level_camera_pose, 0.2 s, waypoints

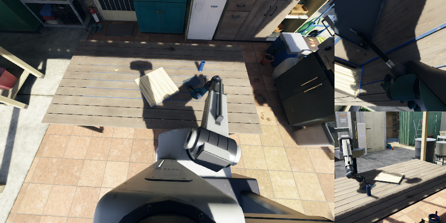R 189 828 475, -96 -5 -27, 0 98 -20, 0, tips 36 65 102, 18 32 74, 5 29 74, -8 26 68, -20 28 68. Base. Camera 884, 0 93 36, 100 0 0
R547707369404495473500598480000t500500500i500500500m500500500r500500500l500500500 B500500500

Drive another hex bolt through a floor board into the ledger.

R547707369404495473501598480000t499503498i501500500r500502487l502501480
